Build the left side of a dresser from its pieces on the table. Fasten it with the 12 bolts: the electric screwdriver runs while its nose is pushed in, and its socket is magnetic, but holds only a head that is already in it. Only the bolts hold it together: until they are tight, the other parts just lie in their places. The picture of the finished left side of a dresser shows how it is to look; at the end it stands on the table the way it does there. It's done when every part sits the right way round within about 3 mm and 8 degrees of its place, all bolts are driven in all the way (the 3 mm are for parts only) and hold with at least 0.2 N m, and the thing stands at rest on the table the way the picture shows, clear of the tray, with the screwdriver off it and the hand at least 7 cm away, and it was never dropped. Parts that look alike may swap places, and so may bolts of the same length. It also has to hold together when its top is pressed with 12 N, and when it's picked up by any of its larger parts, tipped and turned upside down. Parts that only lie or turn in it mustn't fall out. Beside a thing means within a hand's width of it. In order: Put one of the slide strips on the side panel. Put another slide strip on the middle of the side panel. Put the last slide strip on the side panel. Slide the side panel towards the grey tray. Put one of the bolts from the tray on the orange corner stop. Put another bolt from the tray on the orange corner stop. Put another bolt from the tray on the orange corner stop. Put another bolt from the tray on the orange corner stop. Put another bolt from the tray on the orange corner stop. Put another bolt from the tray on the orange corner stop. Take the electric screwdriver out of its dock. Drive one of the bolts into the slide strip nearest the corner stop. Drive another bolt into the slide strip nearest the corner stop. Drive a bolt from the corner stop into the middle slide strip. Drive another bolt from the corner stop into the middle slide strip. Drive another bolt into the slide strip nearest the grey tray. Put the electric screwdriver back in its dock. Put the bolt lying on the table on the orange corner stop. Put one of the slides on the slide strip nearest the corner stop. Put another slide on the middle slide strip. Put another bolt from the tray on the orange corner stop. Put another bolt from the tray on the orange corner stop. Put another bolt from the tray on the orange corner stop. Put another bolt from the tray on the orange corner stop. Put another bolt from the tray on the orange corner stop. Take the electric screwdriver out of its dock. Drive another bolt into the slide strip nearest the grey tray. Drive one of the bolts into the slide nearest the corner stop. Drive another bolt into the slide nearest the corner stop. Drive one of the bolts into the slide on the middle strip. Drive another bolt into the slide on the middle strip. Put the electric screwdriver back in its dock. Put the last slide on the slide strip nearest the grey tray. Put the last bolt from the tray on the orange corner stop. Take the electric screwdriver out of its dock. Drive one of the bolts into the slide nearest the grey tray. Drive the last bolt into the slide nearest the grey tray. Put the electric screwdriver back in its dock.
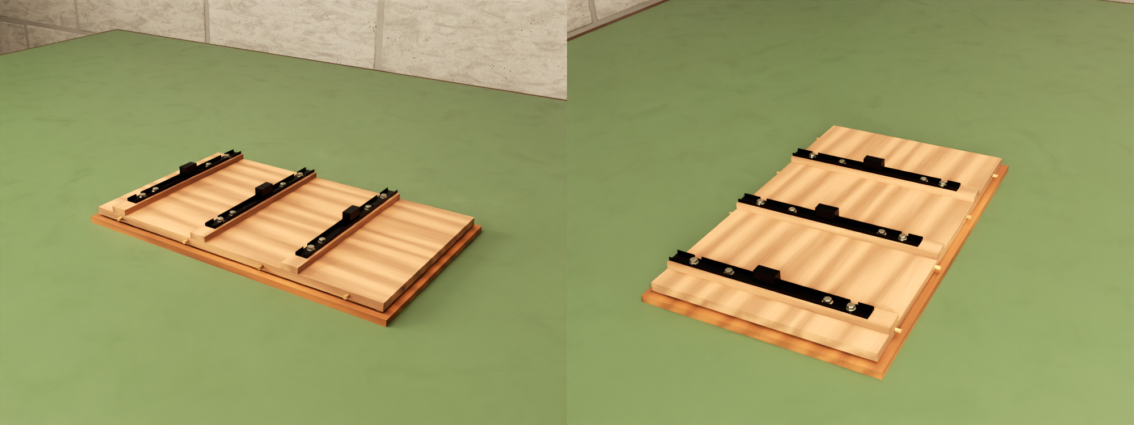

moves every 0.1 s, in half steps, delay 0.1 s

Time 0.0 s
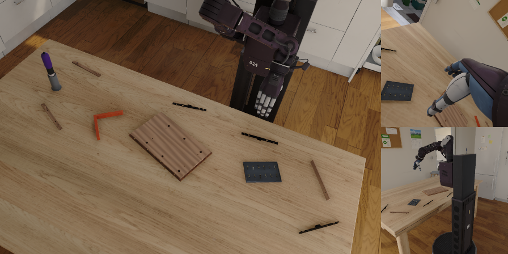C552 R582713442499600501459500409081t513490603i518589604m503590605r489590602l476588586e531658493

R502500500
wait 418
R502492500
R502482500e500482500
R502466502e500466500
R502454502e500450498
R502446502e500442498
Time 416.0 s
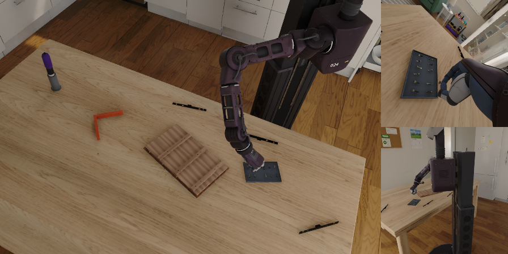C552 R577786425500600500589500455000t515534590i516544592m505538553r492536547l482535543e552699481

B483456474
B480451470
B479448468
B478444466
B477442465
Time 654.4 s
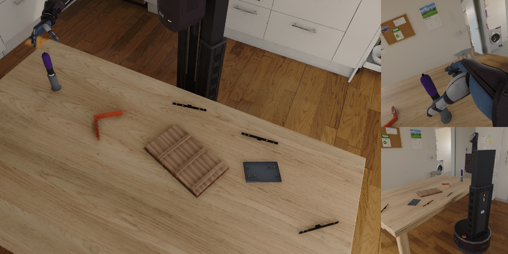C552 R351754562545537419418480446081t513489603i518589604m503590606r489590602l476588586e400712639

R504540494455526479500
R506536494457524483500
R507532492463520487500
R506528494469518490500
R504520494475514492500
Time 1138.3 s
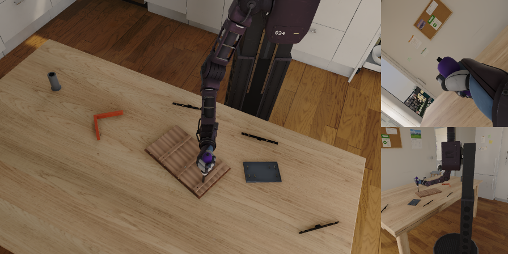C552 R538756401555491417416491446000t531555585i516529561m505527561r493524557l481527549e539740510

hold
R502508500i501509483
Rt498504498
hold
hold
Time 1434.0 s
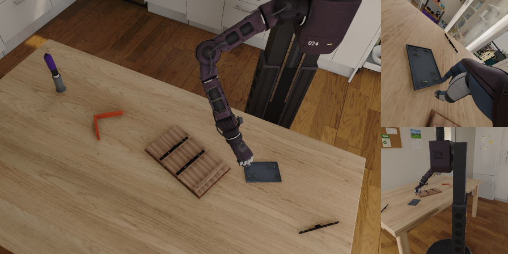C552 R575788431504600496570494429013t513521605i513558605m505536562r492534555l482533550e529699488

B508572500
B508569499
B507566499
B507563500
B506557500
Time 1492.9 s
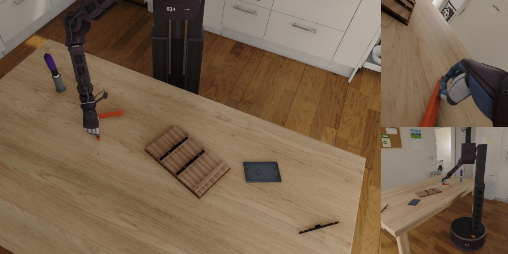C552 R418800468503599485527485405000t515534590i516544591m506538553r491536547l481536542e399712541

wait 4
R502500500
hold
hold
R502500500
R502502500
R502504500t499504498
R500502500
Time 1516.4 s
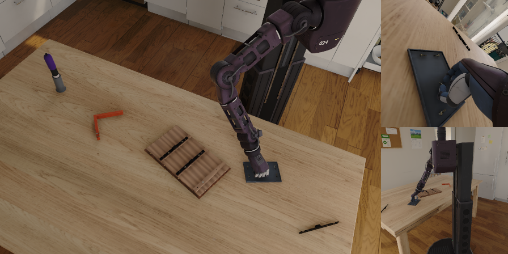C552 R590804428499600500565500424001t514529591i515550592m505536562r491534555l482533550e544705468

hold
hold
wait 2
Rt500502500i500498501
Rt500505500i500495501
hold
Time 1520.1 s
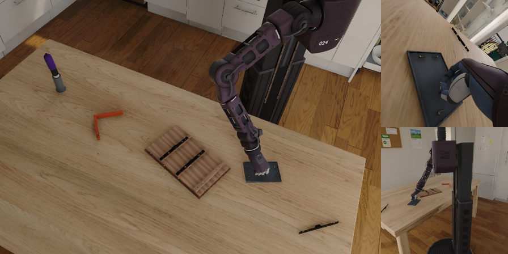C552 R590802428499600500565500424000t515534590i516544592m505538553r491536547l481535543e543704468

R502470500
R500456500
R500448500
R500450500
R500456500
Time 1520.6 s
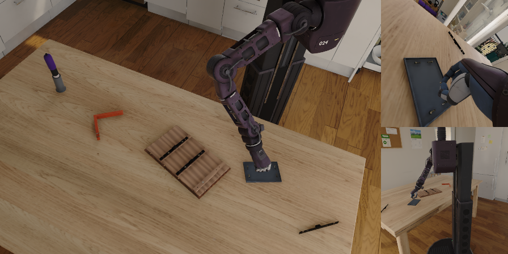C552 R589793428499600500565500424000t515534590i516544592m505538553r491536547l481535543e540697467

R502464500
R502474500
R502486500
hold
R502498502
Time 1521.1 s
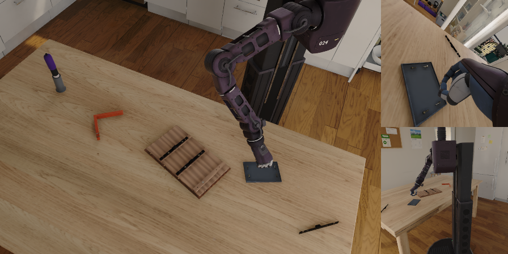C552 R589787428499600500565500424000t515534590i516544592m505538553r491536547l481535543e538691466

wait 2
R502500500
B499499500
B495496500
B489491500
B482484500
B475479500
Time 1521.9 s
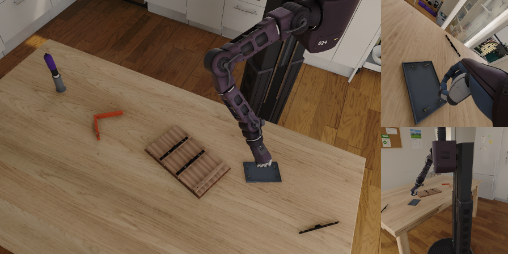C552 R588787429499600500565501424000t515534590i516544592m505538553r491536547l481535543e536691467

B469473501
Rt501504498 B464469501
B459464501
B454461500
B451458500
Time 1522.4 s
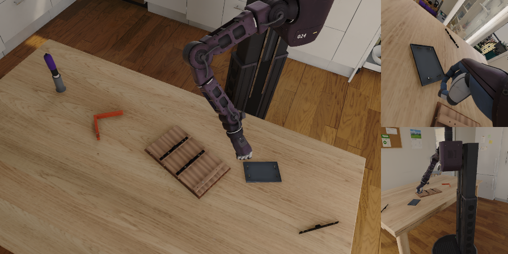C552 R568787438499600500565501424000t515534590i516544592m505538553r491536547l481535543e516691476

B448455501
B445453501
B444452501
B443452500
B445453501
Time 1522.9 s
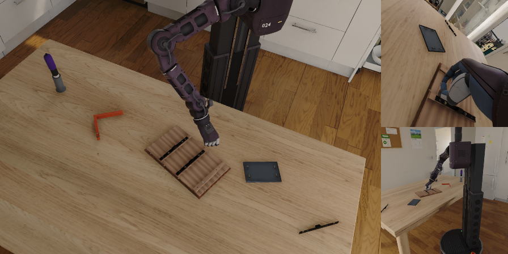C552 R535787453499600500565501424000t515534590i516544592m505538553r491536547l481535543e483691491

B446453501
B448455501
B451458500
B455462500
B460465501
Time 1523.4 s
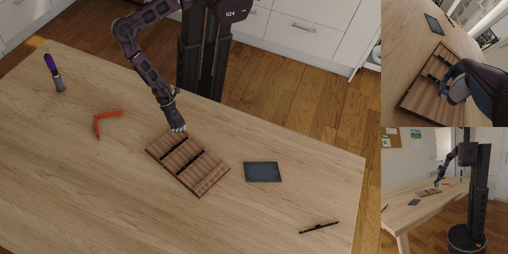C552 R502787469499600500565500424000t515534590i516544592m505538553r491536547l481535543e451691506

B465470501
B471475500
B476480500
B483485500
B490491500
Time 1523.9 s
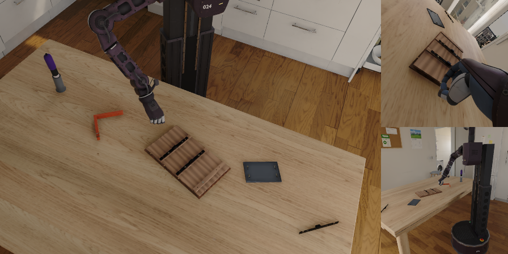C552 R483787478499600500565500424000t515534590i516544592m505538553r491536547l481535543e430691516

hold
hold
hold
hold
hold
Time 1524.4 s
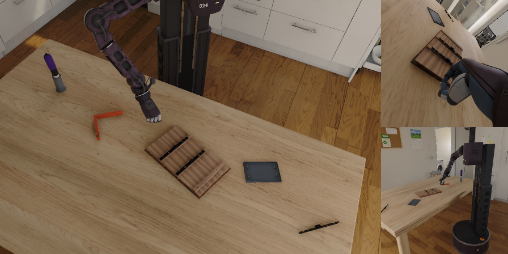C552 R479787479499600500565501424000t515534590i516544592m505538553r491536547l481535543e427691517

hold
hold
hold
hold
hold
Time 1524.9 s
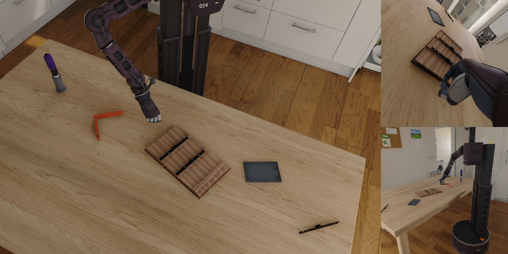C552 R478787480499600500565501424000t515534590i516544592m505538553r491536547l481535543e427691517

hold
hold
hold
Rt502504498
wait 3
R498500500500494500500
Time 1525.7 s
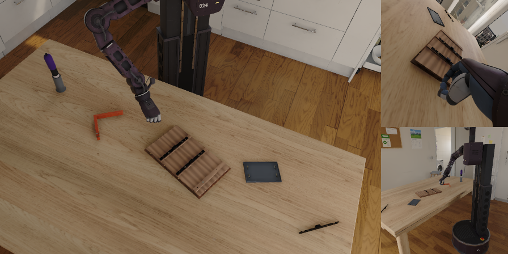C552 R478787480499600500565500424000t516534590i517544592m505538553r491536547l481535543e427691517

R490500499502484500500
R482500497504478498500t500504498
R480500496504474498500
R480502498504474498500
R480502498504474498500
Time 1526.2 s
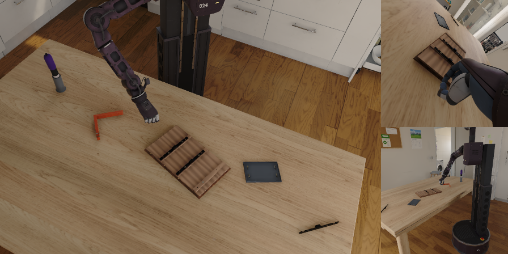C552 R475787479500600502574501433000t516534590i516544592m505538553r491536547l481535543e427689516

R480502496504474498500
R480500496504472500500
R480500496504472500500
R482500497506474500500
R482500499506474500500
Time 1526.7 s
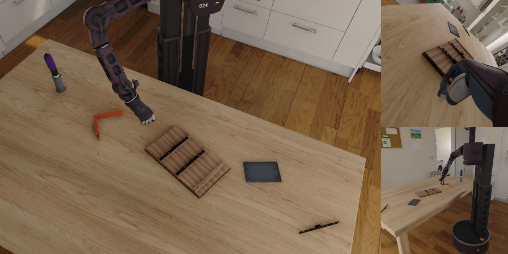C552 R470787479500600505588502452000t516534590i516544592m505538553r491536547l481535543e428688514

R482498497504474500500
R480500498504472500500
R480502498504474500500
R480502498504474500500
R480502496504474502500
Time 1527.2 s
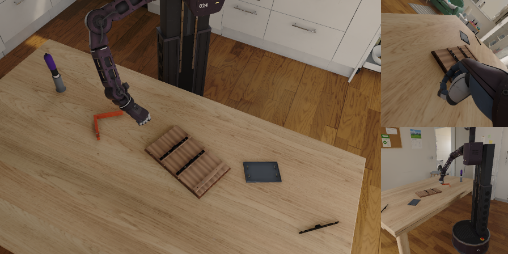C552 R465788478499600509596504473000t516534590i516544592m505538553r491536547l481535543e429689512

R480502496506472502500
R480502496506472502500
R482502499504474500500
R482500499504474502500
R482500499504472502500
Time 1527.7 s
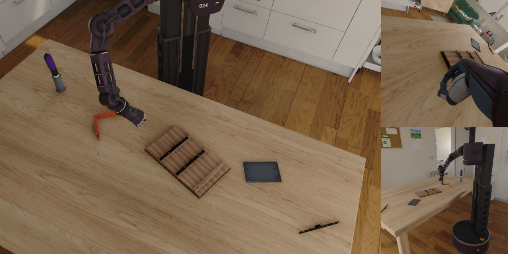C552 R460788477495599512600505495000t516534590i516544592m505538553r491536547l481535543e432692510

R482500499504472502500
R482500499504474502500
R482502499504474502500
R482502499504474504500
R482502499504472504500
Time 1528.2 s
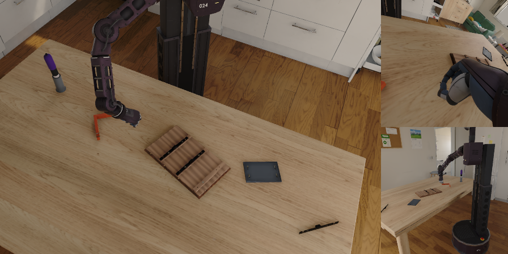C552 R455789477492599513599506516000t516534590i516544592m505538553r491536547l481535543e436695507

R482500499504472504500
R482500499504474502500
R480500496504474504500
R482500497504474504500
R482500499504472504500
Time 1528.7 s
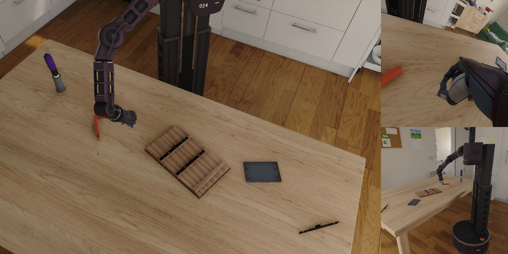C552 R450789476486598514592508538000t516534590i516544592m505538553r491536547l481535543e441699504

R482502501504472504500
R480502500502472504500
R480500500502474504500
R480500500502474504500
R482500501502474504500
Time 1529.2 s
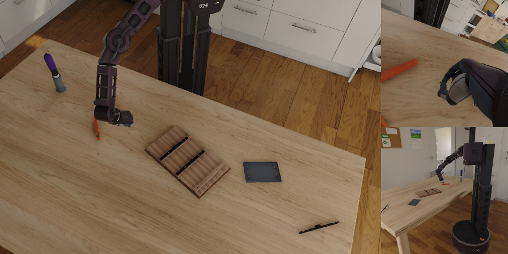C552 R444790476480597512580509560000t516534590i516544592m505538553r491536547l481535543e446702501

R482502501502472504500
R482500501502472506500
R482500501502472506500
R482500501502474504500
R482500501502474504500
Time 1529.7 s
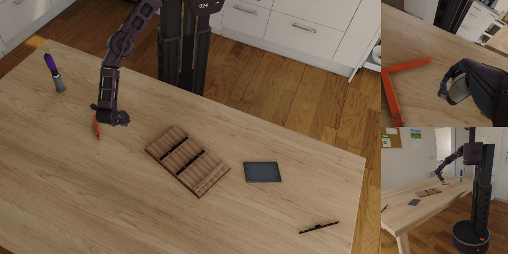C552 R439790475474596508564511576000t516534590i516544592m505538553r491536547l481535543e449703499

R480500500502474506500
R482500503502472506500
R482500503500474504500t500504498
R482500501500474504500
R480500500500474506500
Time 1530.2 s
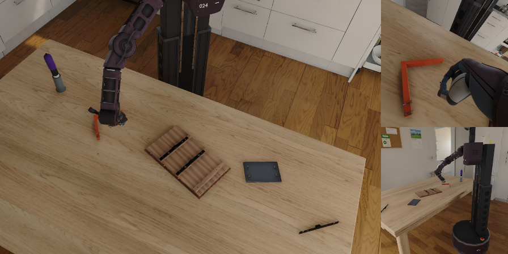C552 R434791475469595503545512589000t516534590i516544592m505538553r491536547l481535543e451703498

R482500501500472506500
R480500500500472504500
R480500500500472504500
R480498500500474504500
R480500500498474506500
